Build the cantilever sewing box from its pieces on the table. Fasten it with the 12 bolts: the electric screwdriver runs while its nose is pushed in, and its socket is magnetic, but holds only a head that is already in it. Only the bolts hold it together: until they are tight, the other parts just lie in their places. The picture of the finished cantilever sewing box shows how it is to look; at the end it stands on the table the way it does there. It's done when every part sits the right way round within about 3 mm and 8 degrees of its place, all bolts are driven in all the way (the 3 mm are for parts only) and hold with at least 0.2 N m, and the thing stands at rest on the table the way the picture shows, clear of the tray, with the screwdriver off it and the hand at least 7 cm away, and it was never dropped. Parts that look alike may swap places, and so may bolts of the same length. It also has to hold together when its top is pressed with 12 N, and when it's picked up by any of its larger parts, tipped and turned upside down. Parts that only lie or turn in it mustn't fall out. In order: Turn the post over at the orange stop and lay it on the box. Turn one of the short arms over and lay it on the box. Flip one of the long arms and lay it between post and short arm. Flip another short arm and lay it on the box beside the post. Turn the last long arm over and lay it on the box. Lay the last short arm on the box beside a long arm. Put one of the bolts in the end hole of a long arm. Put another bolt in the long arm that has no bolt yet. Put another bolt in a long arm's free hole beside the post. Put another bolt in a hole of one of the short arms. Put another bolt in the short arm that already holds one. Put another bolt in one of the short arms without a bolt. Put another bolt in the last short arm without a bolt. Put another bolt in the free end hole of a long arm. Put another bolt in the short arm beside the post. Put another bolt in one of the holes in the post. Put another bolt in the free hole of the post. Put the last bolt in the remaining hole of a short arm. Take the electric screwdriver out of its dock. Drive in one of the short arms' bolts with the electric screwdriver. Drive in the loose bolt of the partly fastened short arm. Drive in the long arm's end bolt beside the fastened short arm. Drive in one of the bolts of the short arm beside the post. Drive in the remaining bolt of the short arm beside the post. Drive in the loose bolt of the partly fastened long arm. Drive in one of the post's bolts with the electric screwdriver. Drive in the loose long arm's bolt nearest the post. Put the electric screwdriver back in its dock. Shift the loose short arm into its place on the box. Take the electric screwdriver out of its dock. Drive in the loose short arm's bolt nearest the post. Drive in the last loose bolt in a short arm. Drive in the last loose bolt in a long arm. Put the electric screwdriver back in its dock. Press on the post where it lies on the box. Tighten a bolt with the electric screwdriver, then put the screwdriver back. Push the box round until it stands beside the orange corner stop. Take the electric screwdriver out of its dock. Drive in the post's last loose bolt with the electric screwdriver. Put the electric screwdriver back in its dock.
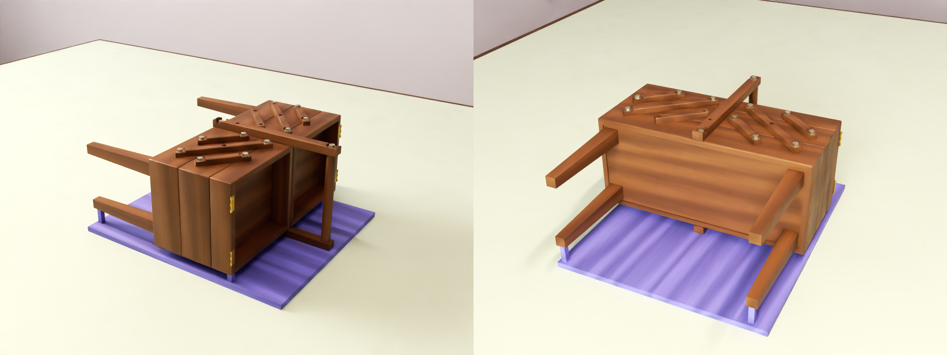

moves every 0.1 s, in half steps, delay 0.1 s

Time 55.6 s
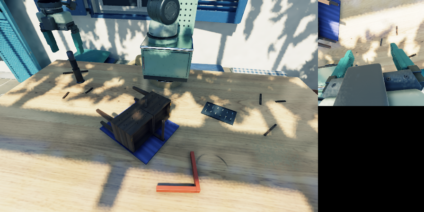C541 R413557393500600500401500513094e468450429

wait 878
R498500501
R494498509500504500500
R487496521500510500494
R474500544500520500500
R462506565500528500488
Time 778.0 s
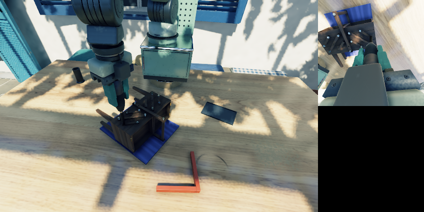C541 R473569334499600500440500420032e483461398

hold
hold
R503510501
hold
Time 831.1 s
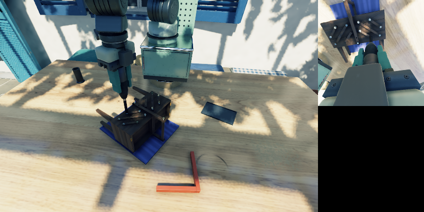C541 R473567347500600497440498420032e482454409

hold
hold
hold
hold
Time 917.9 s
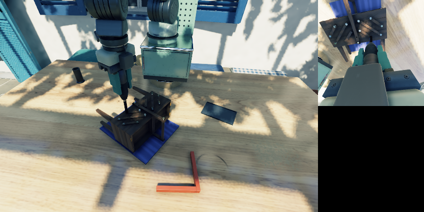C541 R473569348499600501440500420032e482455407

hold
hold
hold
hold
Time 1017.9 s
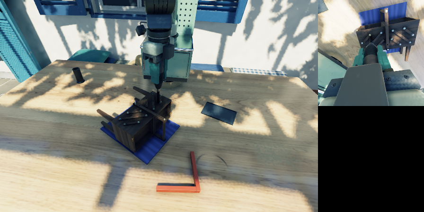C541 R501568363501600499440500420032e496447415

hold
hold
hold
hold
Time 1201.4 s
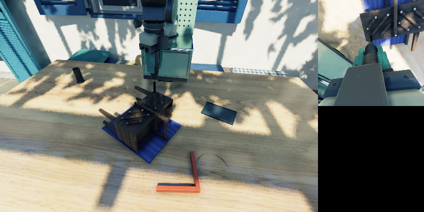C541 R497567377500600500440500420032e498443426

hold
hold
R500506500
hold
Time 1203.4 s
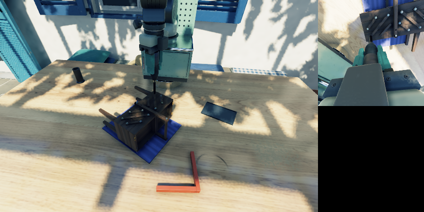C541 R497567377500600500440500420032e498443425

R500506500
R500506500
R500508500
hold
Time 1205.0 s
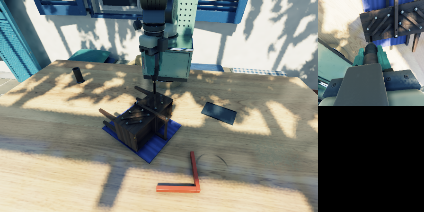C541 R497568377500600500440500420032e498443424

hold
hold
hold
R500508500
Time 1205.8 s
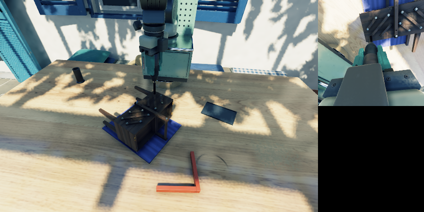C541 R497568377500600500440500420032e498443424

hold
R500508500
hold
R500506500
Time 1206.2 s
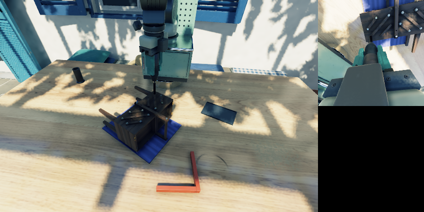C541 R497569377500600500441500419032e498443424

hold
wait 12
R501482502
R501446502
R497440499
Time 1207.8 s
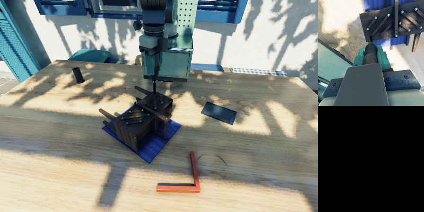C541 R497567377500600500440500420031e498443425

R489466488
R479496473
R466506457
R459508446
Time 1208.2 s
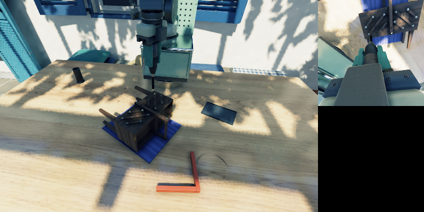C541 R495560374500600500440500420032e499441430

R454510439
R454510439
R455508444
R463506455
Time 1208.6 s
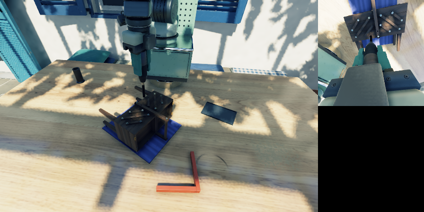C541 R486562363500600500440500420032e493446420

R473504467
R486502483
hold
hold
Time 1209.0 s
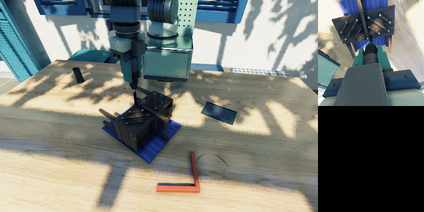C541 R480563355500600500440500420032e490449414

hold
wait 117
R500500500
R500504500
R500508500
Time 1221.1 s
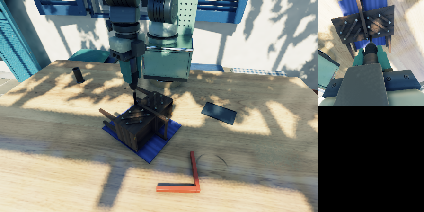C541 R480564355500600500440500420032e490449414

R503510501
R503510501
R501508502
R501508502
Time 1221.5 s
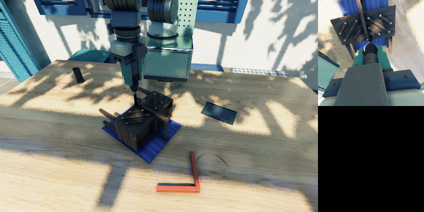C541 R481566356500600500440500420032e489450413

R501506502
R501504502
hold
R502500503
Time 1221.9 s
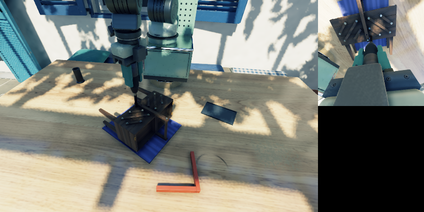C541 R481567356500600500440500420032e489450412

hold
R502498503
hold
R502498503
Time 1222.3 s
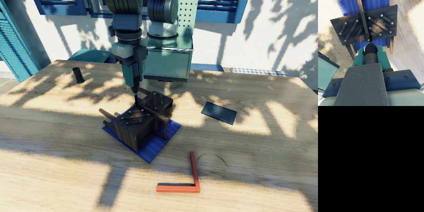C541 R481567356500600500440500420032e489450412

hold
R502498503
R502498503
hold
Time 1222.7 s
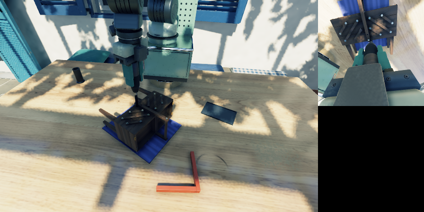C541 R481567357499600499440499420032e490449413

R502500503
hold
hold
R502498503
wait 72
R501498502
R500498500
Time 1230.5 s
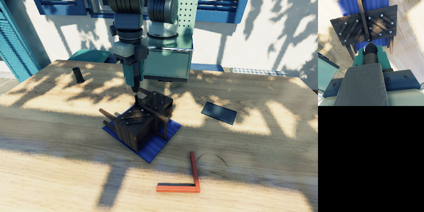C541 R481567357499600498440498420032e490449413

R497494499
R496486498
R498474497
R494464502500502500500
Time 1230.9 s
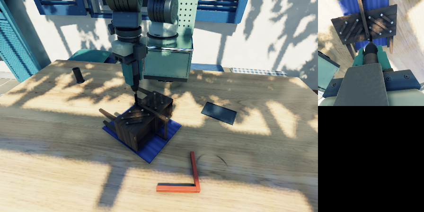C541 R481566357500600500440500420032e489449413

R487456509
R471456525500504500500
R453460544500508500500
R437468560500512500500
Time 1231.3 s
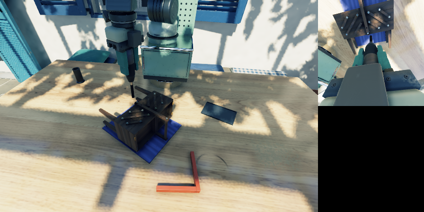C541 R477557360500600500439500421032e490446419

R428478568500514500500
R422488570500514500500
R420494571501514502500
R419496574501514502500
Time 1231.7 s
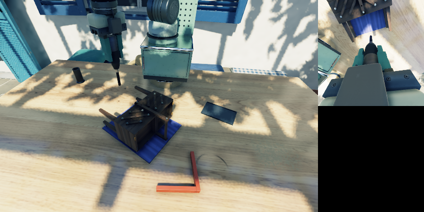C541 R462554373500600499431500427032e489443429

R419496576501514502500
R421500575500514500500
R422502574502514499500
R422504574502514499500
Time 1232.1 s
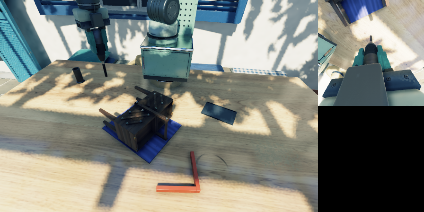C541 R445554389500600500424499435032e487442435

R421504573501514502500
R423504571501514502500
R421506573500514500500
R419508574500514500500
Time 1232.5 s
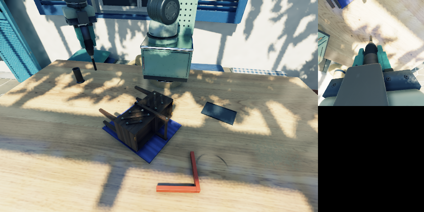C541 R429555404500600500418500443032e482443437

R419510574501514502500
R423512571501514502500
R423514571500514500500
R423514571500514500500
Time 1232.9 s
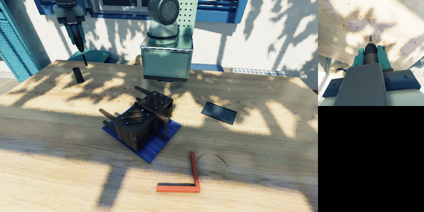C541 R412557419500600500413500451032e473445439

R421516573501514502500
R423518571501514502500
R423520571500514500500
R429524567500512500500
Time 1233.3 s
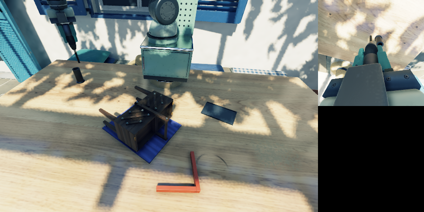C541 R396561434500600501408500460032e461450441

R437530560501512502500
R449536546499510503500
R466538532
R479540519500502500500
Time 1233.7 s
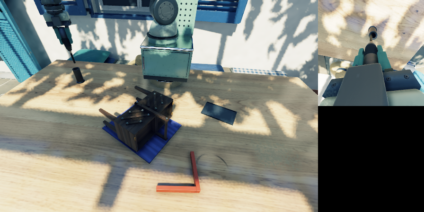C541 R384568445500600500405500468032e449458444

R490542507500502500500
R498546501
R502548499
R501552497
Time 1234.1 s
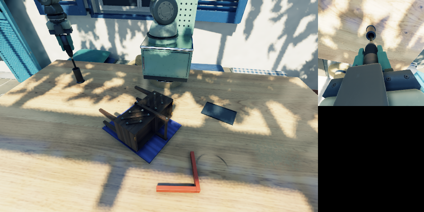C541 R382577447500600500405500468032e443463445

R499554498
R500554500
R500548500
R500534500
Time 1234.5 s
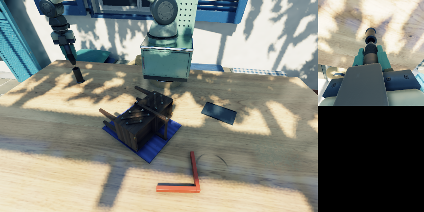C541 R382589447500600500405500468032e438469445

R500520500
hold
R500502500
R500498500
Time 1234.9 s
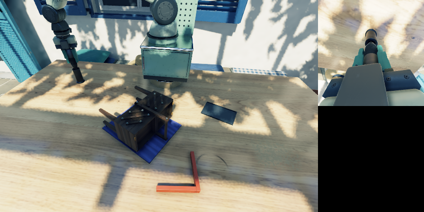C541 R382593447500600500405500468032e435472445

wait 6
R500500500
R500504500
R500506500
R500508500
R500508500
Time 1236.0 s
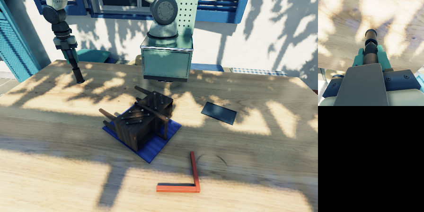C541 R382594447500600500405500468032e435472445

R500508500
R500506500
R500506500
R500504500
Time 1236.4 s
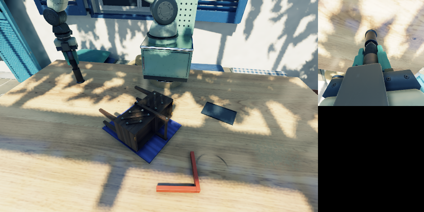C541 R382596447500600500405500468032e434473445

hold
hold
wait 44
R502500499502500499520
hold
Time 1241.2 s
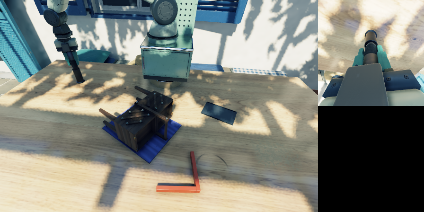C541 R382596447499600500405499468032e433474445

hold
hold
hold
hold
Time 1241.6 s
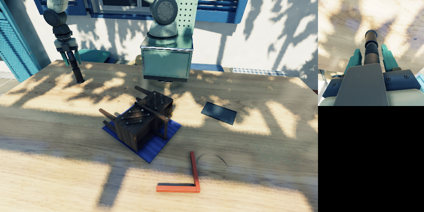C541 R382596446500600501405500468052e433474444

R500496500
R500484500
R500466500
R498444501
R501428502
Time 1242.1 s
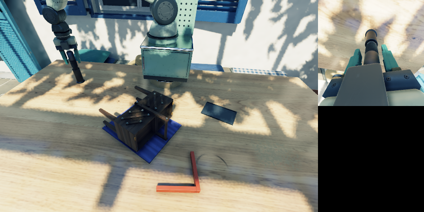C541 R382593446500600501405500468052e435472444

R503420498
R510424491500498500504
R528440477500496500500
R547458463499492498503
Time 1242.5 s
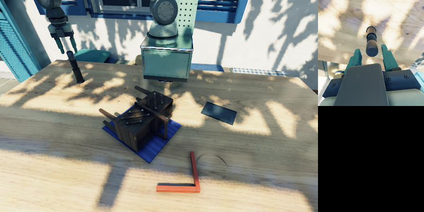C541 R383577446499600501405500468052e443463445

R566478448499488498500
R577490439500486500500
R583498434500486500500
R585500433500486500503
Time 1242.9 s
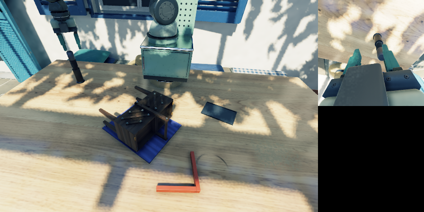C541 R395572436499600501408500461055e453455442

R583502434499486498500
R583502434499486498505
R583504434500486500500
R581506433500486500500
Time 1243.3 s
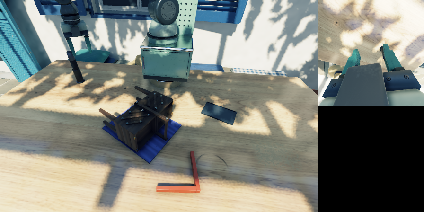C541 R413572423499600500412500452060e463450437

R581508433499486498500
R582508435499486498504
R582506435500486500500
R582508435500486500500
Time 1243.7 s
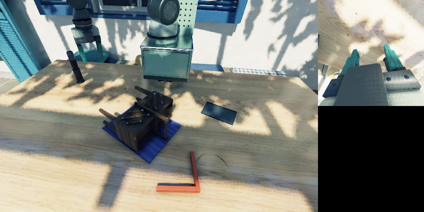C541 R430573409499600500418499443064e471448432

R583510434500486500500
R583510434499486498503
R584510431499486498500
R581512433499486498500
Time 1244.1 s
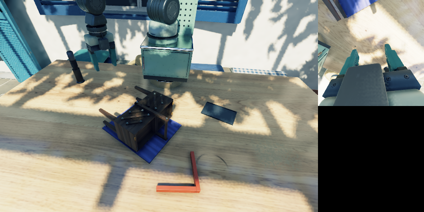C541 R447575395499600500424499435067e478447426

R583516434500486500500
R584518436500486500504
R583520434500486500500
R577522439499486498500
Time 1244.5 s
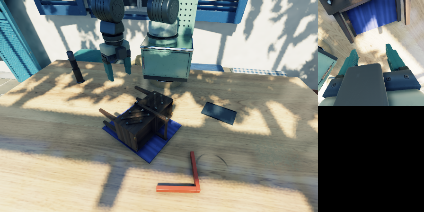C541 R465578382499600500431499428071e484449417

R577526439499486498500
R570530446499488498500
R558532454500490500500
R541530468500494500505
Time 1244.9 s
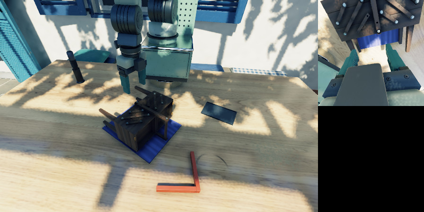C541 R480583370500600500438500422071e490453407

R525524480
R510514491499498498500
R504506495499498498497
hold
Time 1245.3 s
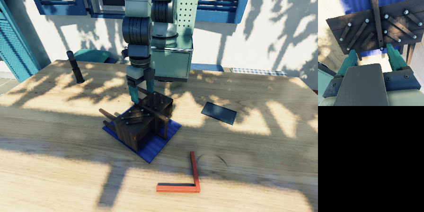C541 R486588365500600500440500420076e492457401

hold
hold
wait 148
R500502500
R500504500
